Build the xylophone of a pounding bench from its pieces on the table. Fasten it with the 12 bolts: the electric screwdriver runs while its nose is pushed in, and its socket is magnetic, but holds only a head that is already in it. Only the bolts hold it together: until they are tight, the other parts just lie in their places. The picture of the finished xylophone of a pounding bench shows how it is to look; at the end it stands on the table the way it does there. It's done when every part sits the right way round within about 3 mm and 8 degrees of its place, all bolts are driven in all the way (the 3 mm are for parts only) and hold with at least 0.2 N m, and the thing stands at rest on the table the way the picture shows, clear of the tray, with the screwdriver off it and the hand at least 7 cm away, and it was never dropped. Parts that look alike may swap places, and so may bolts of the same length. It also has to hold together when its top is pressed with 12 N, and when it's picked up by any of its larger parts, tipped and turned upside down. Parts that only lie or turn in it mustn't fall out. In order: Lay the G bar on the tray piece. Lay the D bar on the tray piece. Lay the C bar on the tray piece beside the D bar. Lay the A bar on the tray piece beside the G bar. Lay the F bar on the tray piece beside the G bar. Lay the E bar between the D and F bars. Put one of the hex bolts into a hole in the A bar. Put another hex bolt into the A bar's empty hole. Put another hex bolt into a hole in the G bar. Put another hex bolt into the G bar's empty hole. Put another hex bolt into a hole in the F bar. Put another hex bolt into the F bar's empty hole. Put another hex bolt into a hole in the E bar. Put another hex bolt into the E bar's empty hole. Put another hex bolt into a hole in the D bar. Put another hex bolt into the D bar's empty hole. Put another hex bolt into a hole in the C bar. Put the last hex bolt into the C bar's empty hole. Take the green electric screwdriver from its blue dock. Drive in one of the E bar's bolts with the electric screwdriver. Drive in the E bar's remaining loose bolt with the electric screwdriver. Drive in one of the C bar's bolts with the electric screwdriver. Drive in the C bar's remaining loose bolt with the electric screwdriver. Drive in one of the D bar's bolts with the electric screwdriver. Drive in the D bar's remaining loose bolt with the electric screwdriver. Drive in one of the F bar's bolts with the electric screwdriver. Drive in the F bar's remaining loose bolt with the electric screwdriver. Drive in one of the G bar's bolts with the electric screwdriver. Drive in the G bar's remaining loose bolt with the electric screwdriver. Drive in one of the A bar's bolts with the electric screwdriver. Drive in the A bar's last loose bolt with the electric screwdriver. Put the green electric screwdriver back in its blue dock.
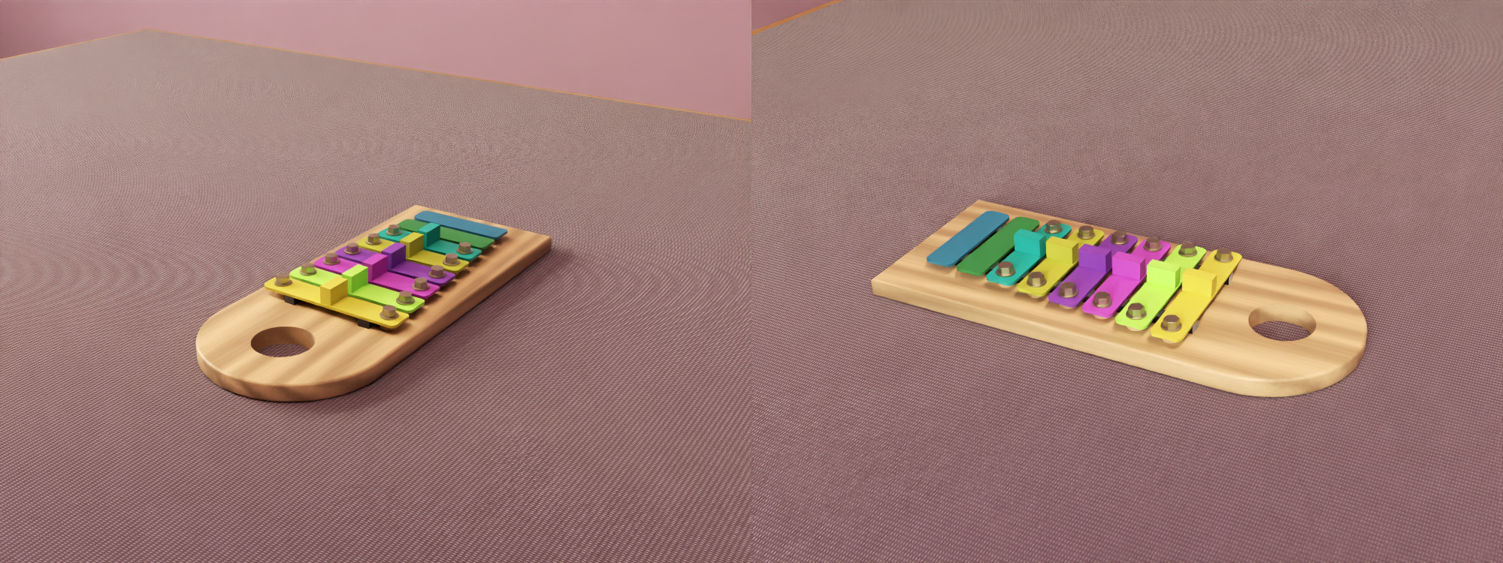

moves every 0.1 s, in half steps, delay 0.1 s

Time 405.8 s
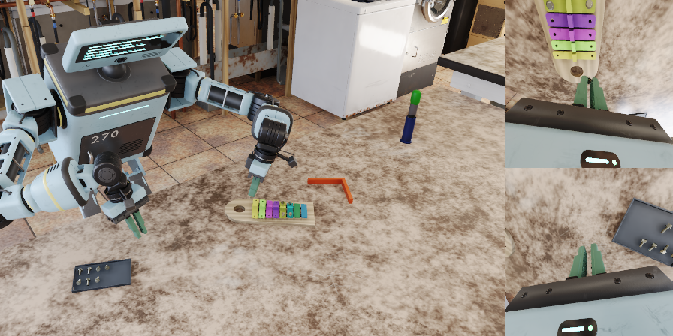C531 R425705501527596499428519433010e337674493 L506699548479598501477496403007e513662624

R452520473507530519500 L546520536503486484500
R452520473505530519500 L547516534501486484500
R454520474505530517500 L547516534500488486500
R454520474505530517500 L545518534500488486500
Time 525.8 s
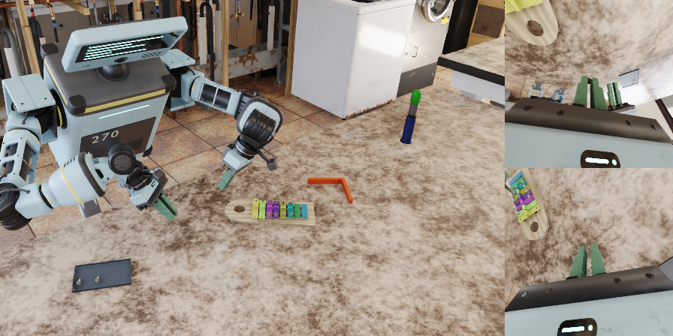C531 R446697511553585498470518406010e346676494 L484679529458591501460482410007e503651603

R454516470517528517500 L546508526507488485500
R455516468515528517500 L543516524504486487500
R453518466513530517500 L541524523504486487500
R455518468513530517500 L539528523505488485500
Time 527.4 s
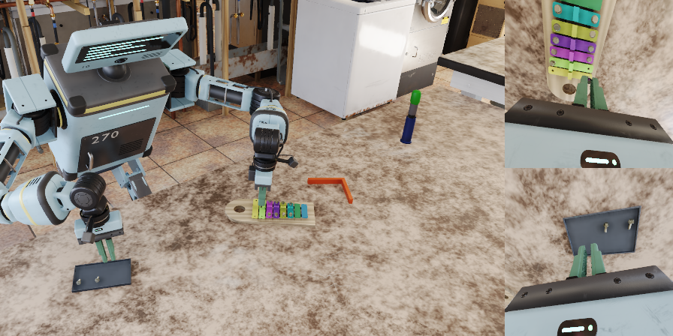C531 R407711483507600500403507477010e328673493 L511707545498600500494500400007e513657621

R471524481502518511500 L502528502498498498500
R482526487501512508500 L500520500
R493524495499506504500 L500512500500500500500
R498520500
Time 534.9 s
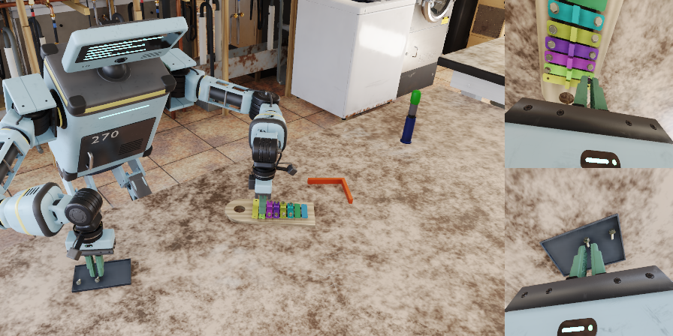C531 R402719479500600500401500489010e327675493 L511714545500600500495500400007e512660622

R500510500
R500510500 L500500502
R500508500
R500508500 L498502500
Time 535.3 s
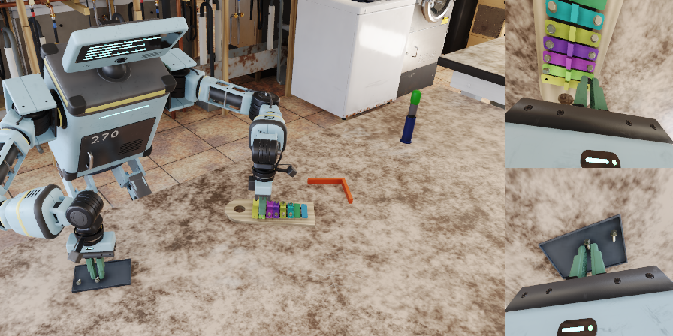C531 R402721479500600500401500489010e327676494 L511714545500600500495500400007e512660622

L498506500
L502510500
R500500500500500500490 L504510501
L502506502
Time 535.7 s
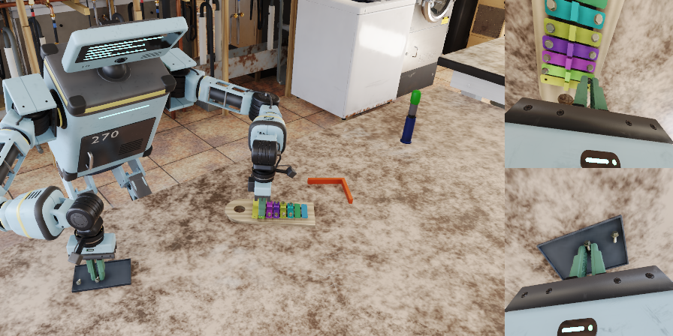C531 R402722479500600500401500489007e327676494 L511716545500600500495500400007e512661622

hold
L496504501
hold
L500502498
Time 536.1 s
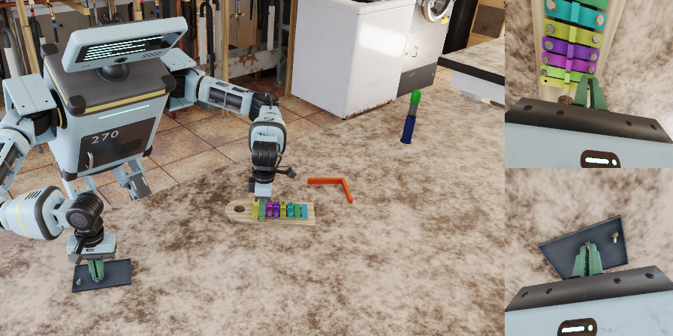C531 R402722479500600500401500489004e327676494 L511716545500600500495500400007e512661622

hold
hold
hold
hold
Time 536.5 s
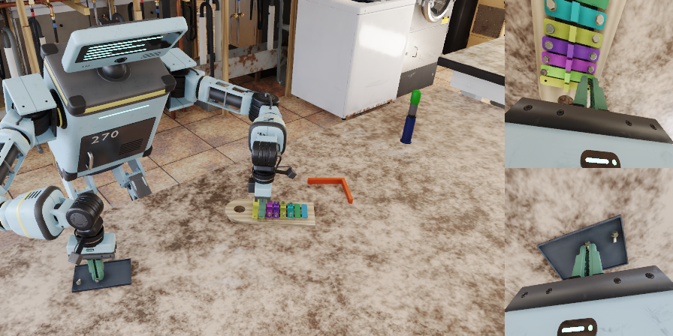C531 R402722479500600500401500489004e327676494 L511716545500600500495500400007e512661622

hold
Re503520507 Le480580497
hold
R500502500
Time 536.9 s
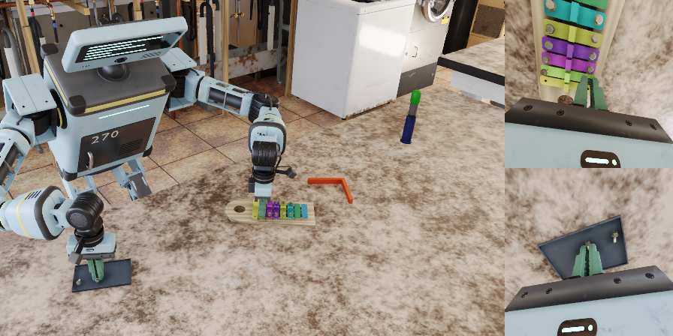C531 R402722479500600500401500489004e327679495 L511716544500600500494500400007e510670621

hold
hold
hold
hold
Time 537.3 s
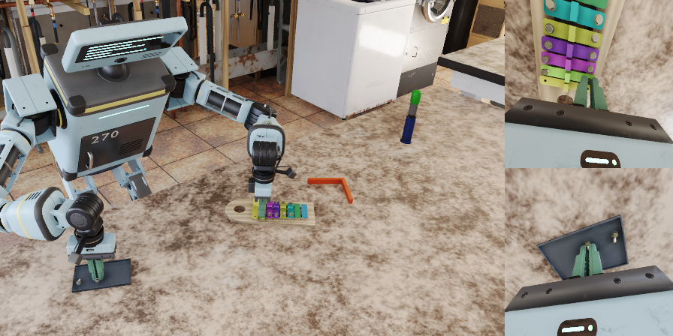C531 R402722479500600500401500489004e327679495 L511716545500600500495500400007e510671621

hold
hold
hold
hold
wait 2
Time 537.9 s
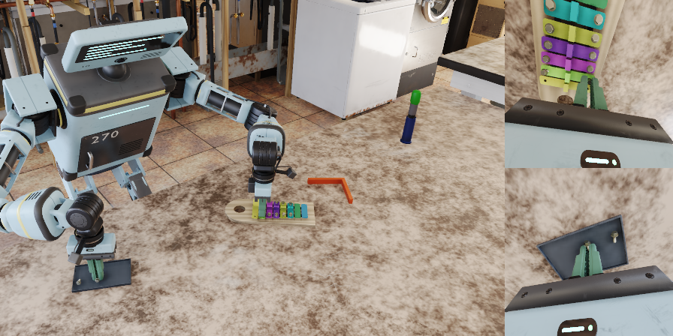C531 R402722479500600500401500489004e327679495 L511716545500600500495500400007e510671621

hold
hold
hold
hold
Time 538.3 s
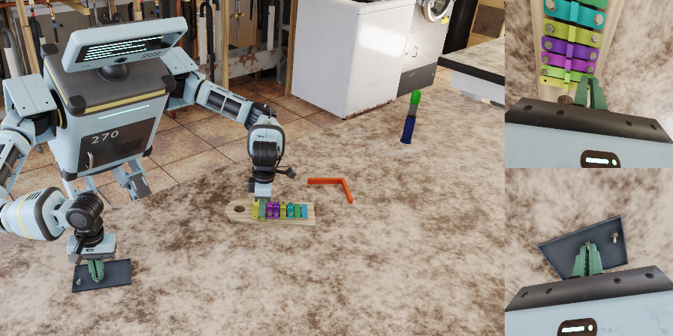C531 R402722479500600500401500489004e327679495 L511716545500600500495500400007e510671621

hold
hold
hold
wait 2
L502504502500500500514
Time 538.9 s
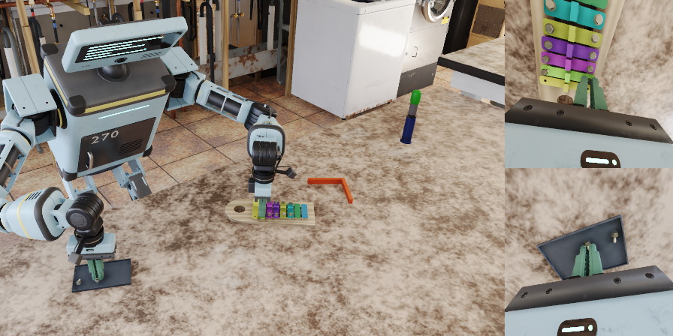C531 R402722479500600500401500489004e327679495 L511716545500600500495500400007e510671621

L502504502500500500509
L500502500
hold
R500496500 L500496500
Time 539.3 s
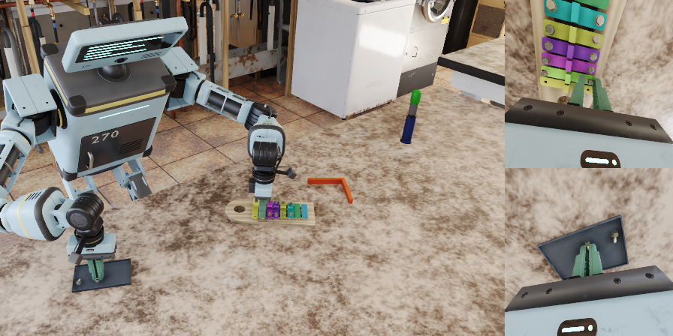C531 R402722479500600500401500489004e327679495 L511716545500600500495500400016e510671621

R500490500 L500490500
R502482500 L498480500
R504472503500496498500 L494472497500502502500
R512466510501490496500 L491468494501504504500
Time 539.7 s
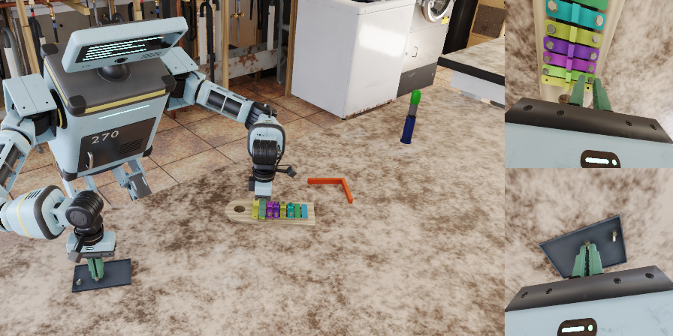C531 R402719479500600500401500489004e328677494 L511714545500600500495500400016e510670621

R524468516499486492500 L486468489501506508500
R537472523498478489500 L478472486500508510500
R546478528498472486500 L472478483500510512500
R553484534497468483500 L469478480500510514500
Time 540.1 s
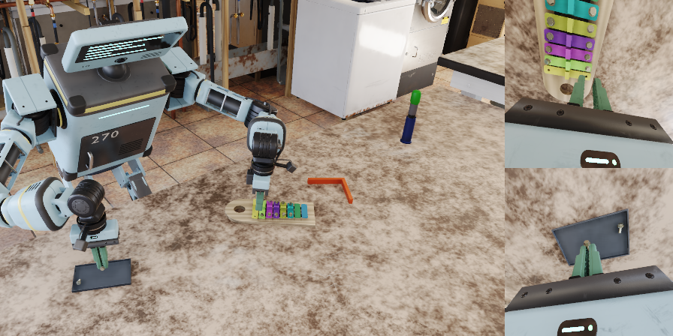C531 R408712483507600499403506475004e331677493 L507707542494600500490500401016e509668617

R555486536495466483500 L469478480500512514500
R555486536493466483500 L469478480500512514500e492486478
R553484536493466483500 L469480480498512514500e495476483
R553482536493466483500 L469478480498510514500
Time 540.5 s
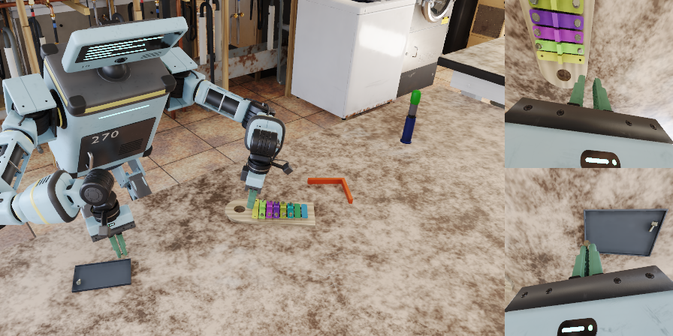C531 R420709490519598499414517452004e336677494 L501702538483599501481498402016e507665612

R553482534491468482500 L469478480498510514500
R555486534491468482500 L471480483498510514500
R553486536489468482500 L471478481498512514500
R553484536487468482500 L471480481498512514500
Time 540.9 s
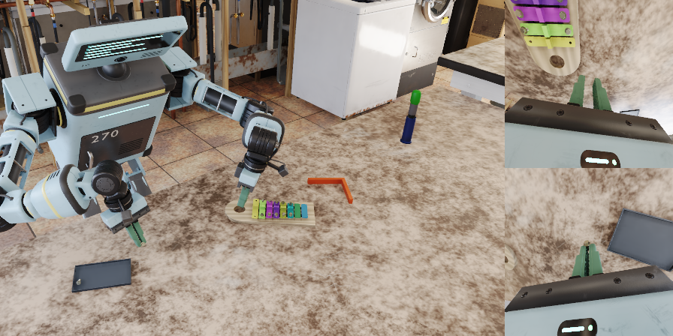C531 R431706498532595499431523431004e341678494 L494698534473596501474493404016e505663608

R551484533487468482500 L469480480498510514500
R553484534485470483500 L469480482496510513500
R553484536485470483500 L469478482496510513500e493486483
R553484536485470483500 L469480482496510513500e493476483
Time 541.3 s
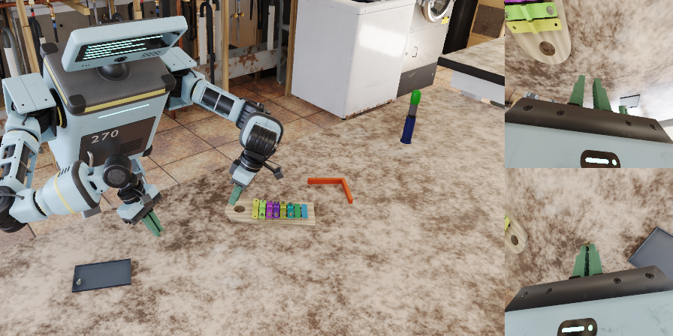C531 R443702505544590498452522415004e347679495 L487693530464593501467488406016e502661603

R553484536483470483500 L469480480495510515500
R553482534481470482500 L471478479495510515500
R555484536481472482500 L471482481496510513500
R553482534481474482500 L471478481496510513500
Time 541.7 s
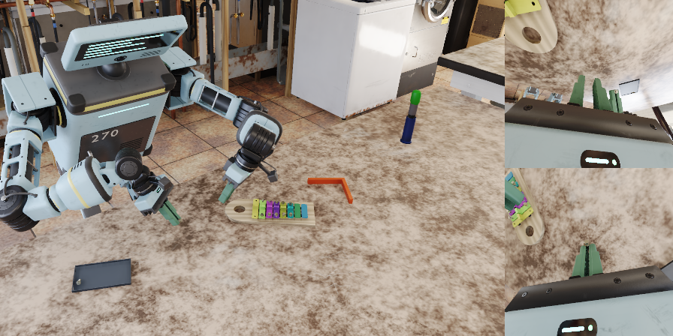C531 R454699513555583498476514404004e354679497 L481689526454589501462481410016e499659599

R551484533481474482500 L469480480496510513500
R544486528482478485500 L471484483496508511500
R535490522486484489500 L474494487496506510500
R522494516491488492500 L475504492497504508500e497504495
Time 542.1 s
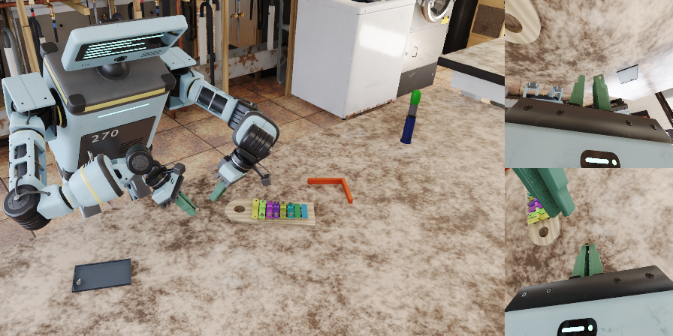C531 R464695520565576498494503400004e360679499 L474685522446584502458475413016e496659595

R509498508 L480516497
L486520500
L488518500
L492514501
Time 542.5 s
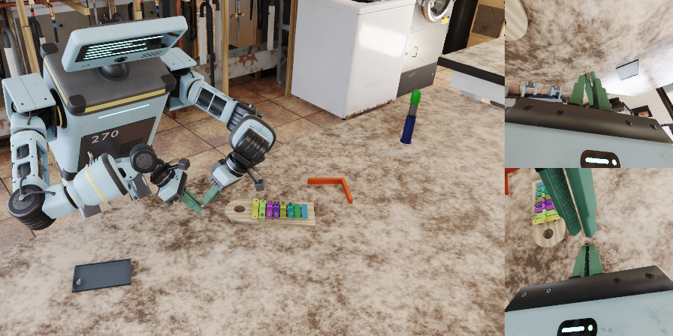C531 R466695521567574499498500400004e361680499 L470688521444583502457473414016e496661595

R500500500498500500500
hold
hold
hold
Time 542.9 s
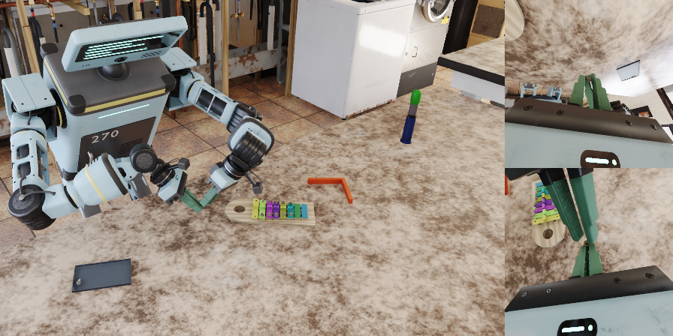C531 R466695521567574498498500400004e361679499 L470689521444583502457473414016e496661595

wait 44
L498500500
L496504501500502500500
L494508501
L492510501
L492508499
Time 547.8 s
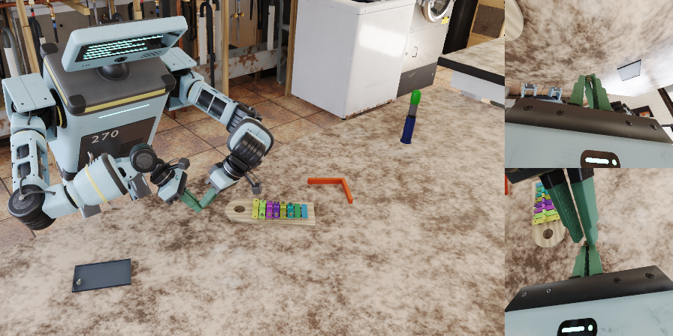C531 R466695521567574498498500400004e361679499 L469690521444583502457473414016e496662595

hold
hold
L502500500500500500484
hold
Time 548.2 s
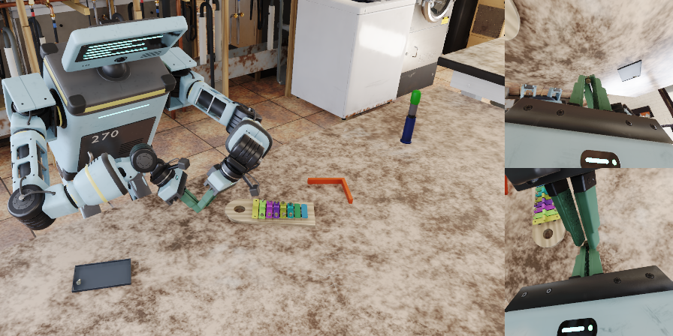C531 R466695521567574498498500400004e361679499 L468691521444583502457473414015e496663595

L500500500
hold
R500502502500500500514
R500502502500500500506
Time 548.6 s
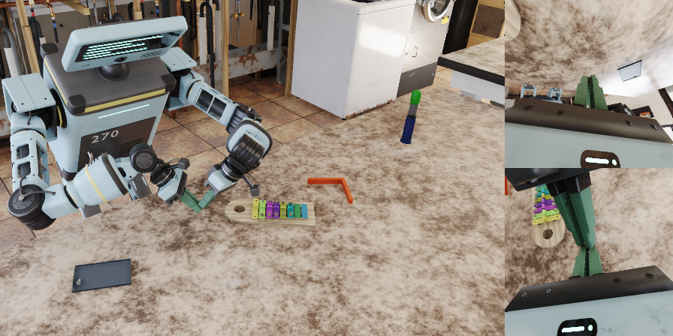C531 R466695521567574498497500400007e361680499 L468691521444583502457473414007e496663595

hold
hold
hold
R496496499 L502496500
R490494498 L508490499
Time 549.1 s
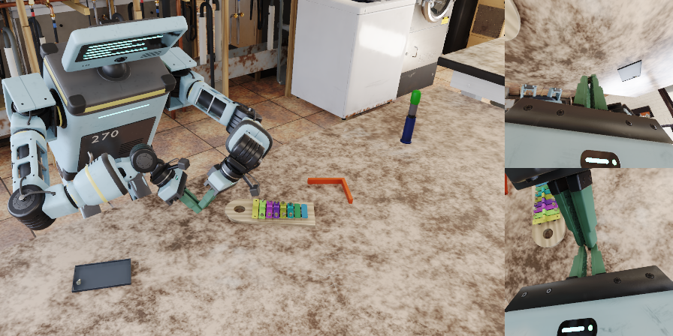C531 R466695521567574498497500400010e360680499 L468691521444583502457473414007e496663595

R480490497502502502500 L514484502
R472490495504504503500 L519480505500498498500
R461492489507508507500 L524484512501496494500
R454498482512512510500 L528494523504494490500
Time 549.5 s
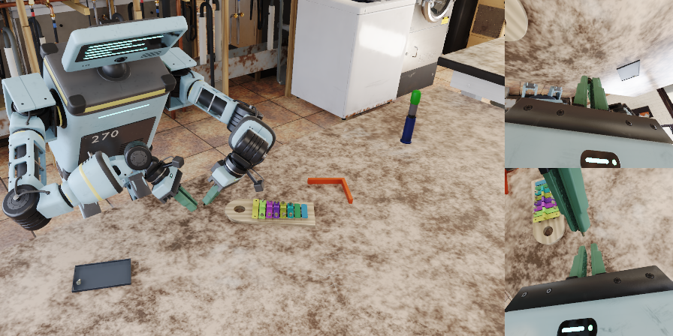C531 R460693520565576498494502400010e356679497 L472687522446584501457474413007e497660596

R452504473516518515500 L531508532506492489500
R449512469517524517500 L534514538506490487500
R445516464517526519500 L535518543505488483500
R443518466517526519500e467490490 L535518545505488483500
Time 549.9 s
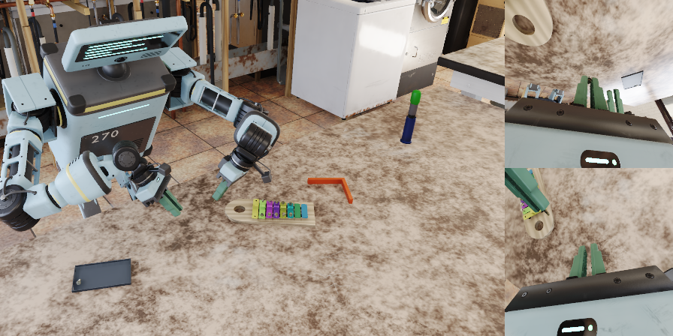C531 R449695514555583498477512403010e350678495 L479690530455589501462482409007e503661604

R443518464517528519500 L535520543507488483500e529500544
R446516462515528521500 L536522541507488485500
R445516464515528521500 L536520541505488485500
R445516466513528518500 L533522542503486482500
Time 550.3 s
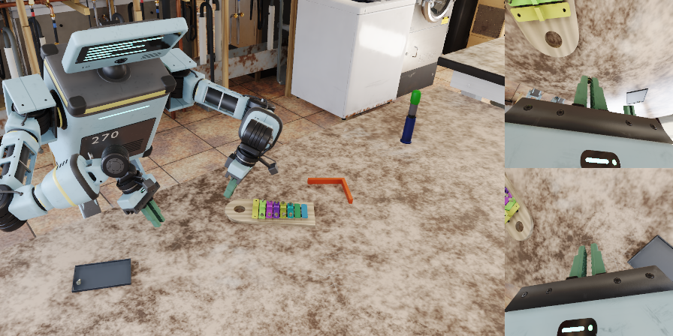C531 R437698506542591498455518412010e343676493 L487694540466594501469490406007e509662614

R447518466513530520500 L531522542503486482500
R447518466513530520500 L533522542505488485500
R447518464511530520500 L535520543505488485500
R447518464509530520500 L533520542503486484500
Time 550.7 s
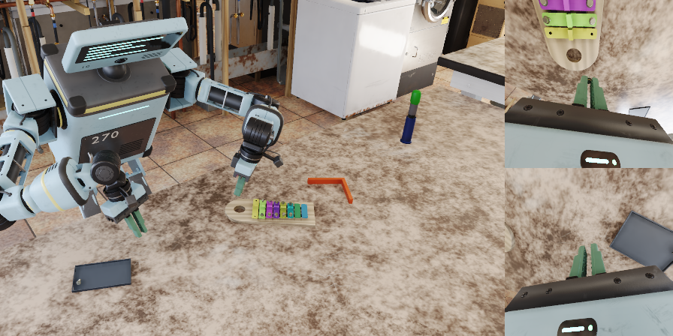C531 R425702498528596498435518426010e338676493 L494699549478597501477496403007e512663623

R445516466507530519500 L533520542501486482500
R445514468505532519500 L533520542503486482500e513496545
R447516466505532519500 L534520540503486484500
R449518465505530519500e480484497 L532520538501488484500
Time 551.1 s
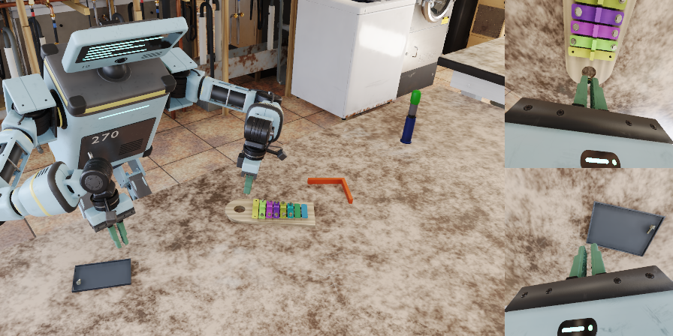C531 R414706491514599498417510445010e333674493 L501703558490600500488499401007e515663633

R447518464503530521500e477472494 L526524535500490486500
R445516464503532521500 L523524530500490488500
R445518464501532520500e478476496 L518526523
R446520462501532520500e478474496 L510528512501496496500
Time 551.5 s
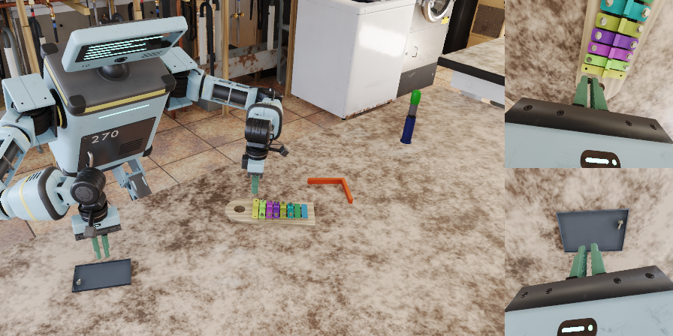C531 R402710483498600498406498466010e328669492 L506709564499600500494500400007e516664640

R451518465499530518500 L505524505
R456522470497526516500 L502520500
R467524478498520512500 L500512500
R476524486499514508500
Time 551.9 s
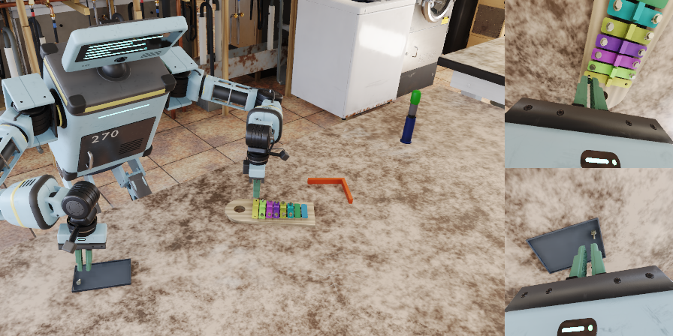C531 R393714477487599498402486485010e325668492 L507713565500600501495501400007e516666641

R487522494
R494520497
R500512500
hold
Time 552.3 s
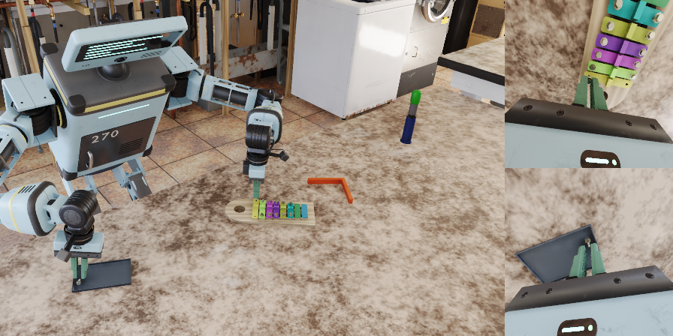C531 R391718476485599498402485488010e324669492 L507713565500600500495500400007e516666641

hold
R500500500
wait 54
L500502500
R500502502 L500508502
R500506502500500502500 L500510502
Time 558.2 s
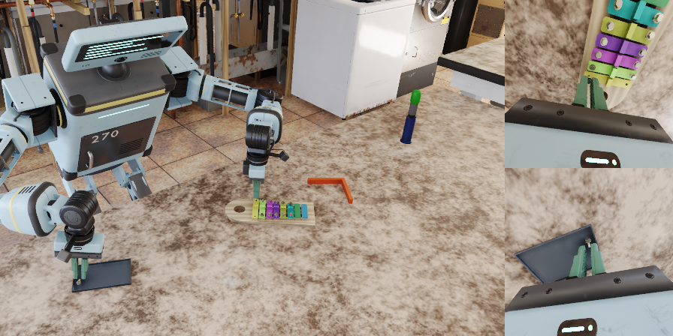C531 R391718476485599498402485487010e324669492 L507714565500600500495500400007e516666641

R498510502 L498506500
R498510500 L498502498
R498510500 L502500498
R498508500 L504500501
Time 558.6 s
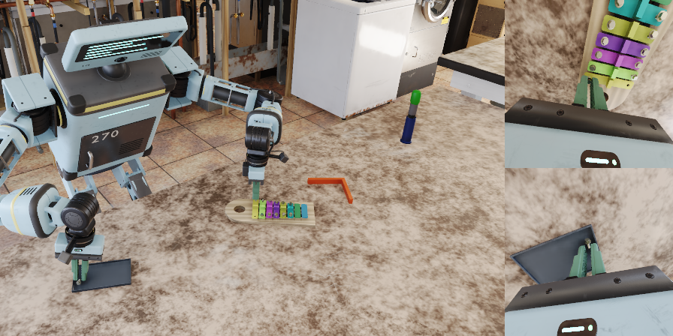C531 R391720476484599498402484487010e324670492 L507714565500600500495500400007e516666641

R500508500 L502502502
R500504500 L497506504
L496510499
R500500500500500500490 L498510498
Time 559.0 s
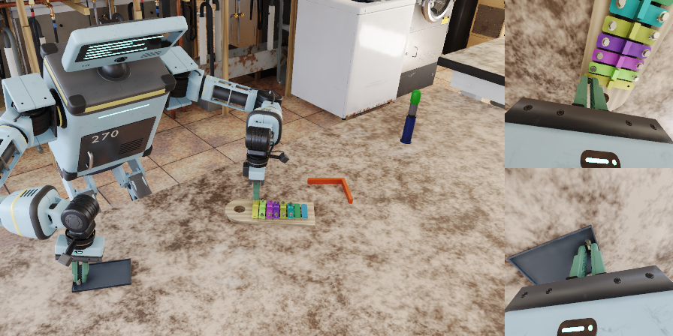C531 R391721476484599498402484487010e324671493 L507715565500600500495500400007e516667641

L502506498
L504504501
L501504504
L499504504
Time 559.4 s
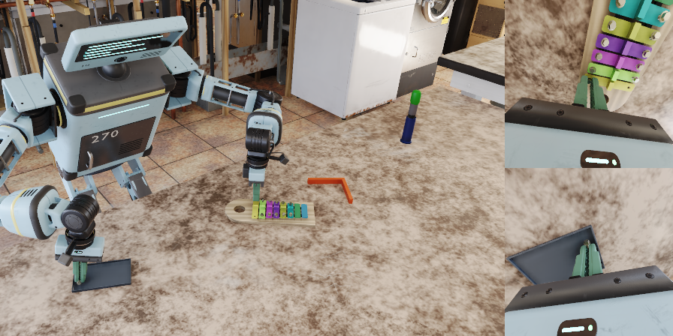C531 R391721476484599498402484487003e324671492 L507716565500600500495500400007e516667641

L498504500
hold
hold
hold
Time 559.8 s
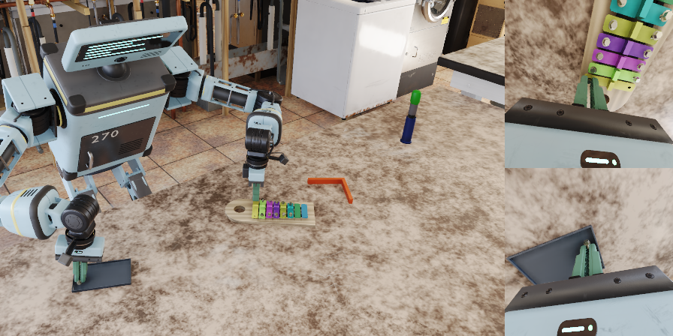C531 R391721476484599498402484487004e324671492 L507716565500600500495500400007e516667641

hold
hold
Re501528508 Le479572492
hold
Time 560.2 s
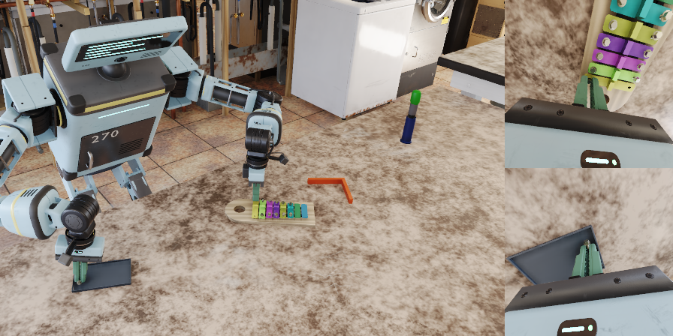C531 R391721476484599498402484487004e324673493 L506716565500600500494500400007e514672641

R500502500500500500500
hold
R500500500
hold
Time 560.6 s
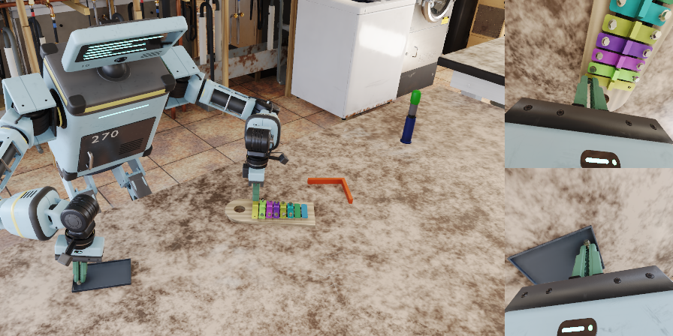C531 R391721476484599498402484487004e324674493 L506716565500600500495500400007e513676640

hold
hold
L500504500
hold
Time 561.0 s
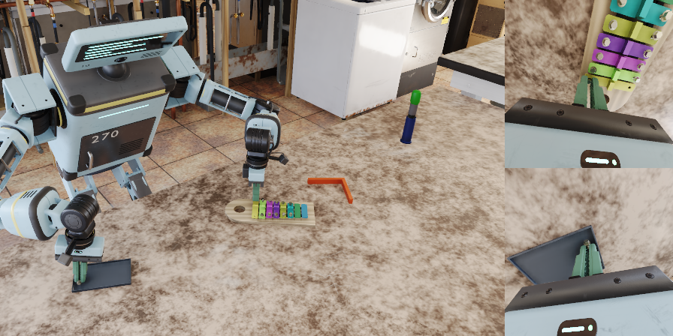C531 R391721476484599498402484487004e324674493 L507716565500600500495500400007e513676640

hold
hold
hold
hold
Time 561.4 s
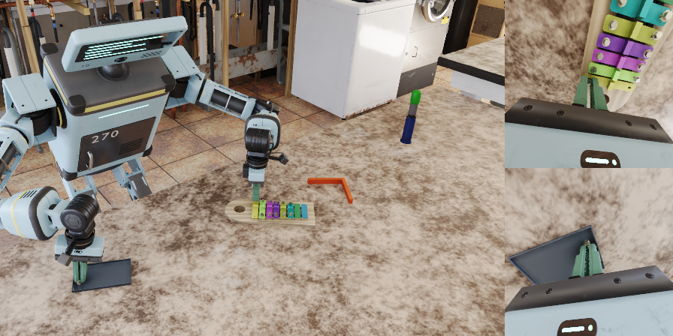C531 R391721476484599498402484487004e324674493 L507716565500600501495501400007e513676640

hold
hold
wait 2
L500502500500500500514
L500502500500500500509
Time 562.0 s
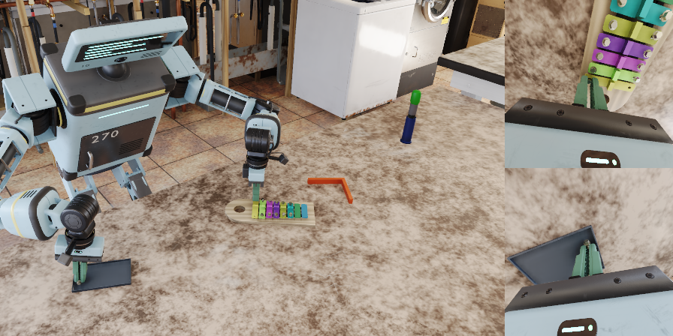C531 R391721476484599498402484487004e324674493 L507716565500600501495501400009e513676640

hold
R500494500 L500494500
R500486502e499486496 L500486498
R504476503500498498500e497474491 L499476496500498502500e507480495
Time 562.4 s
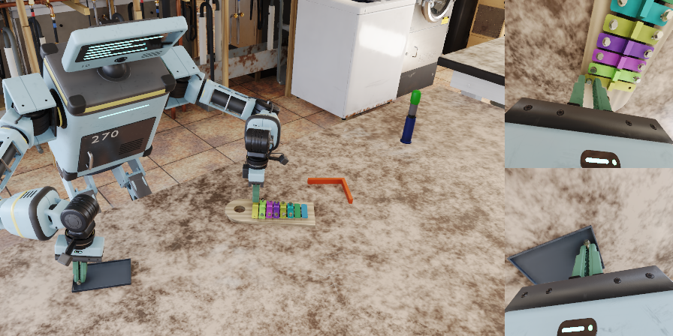C531 R391720476485599498402484487004e324673493 L507716565500600501495501400016e513676640

R509470506500496498500e500468490 L495470493e509470493
R518470511501490494500e503468492 L492468488499494504500
R529472517502484490500 L487470482501490508500e503476480
R542478526502478486500 L482476475502488511500e502476474
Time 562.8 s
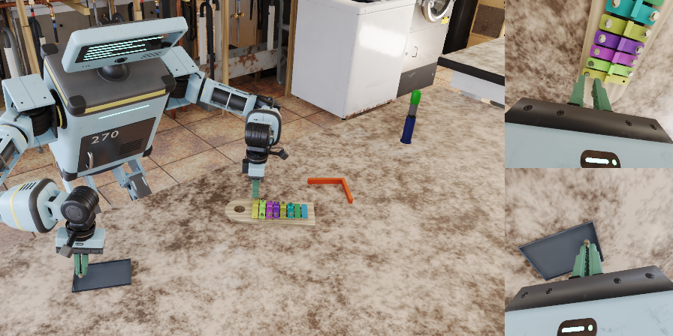C531 R393714478488599497402487482004e325667491 L505709563497600500498500400016e514670637

R555484532503472482500 L475480469502486513500
R559486535501470482500 L473480467502486513500
R557486534499468482500 L475482467502486513500
R557484534499468480500 L475482467502486513500e495484471
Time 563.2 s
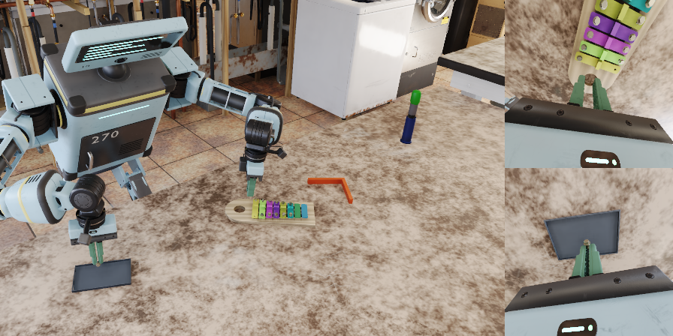C531 R405711485500600498407499462004e329668491 L500705557488599501508502400016e513668630

R557484534499468480500 L475480467502484513500e497474473
R557486534497470481500 L475480467502484513500
R557486532495470481500 L475482469502486513500
R557486532493470481500 L475482467504486513500
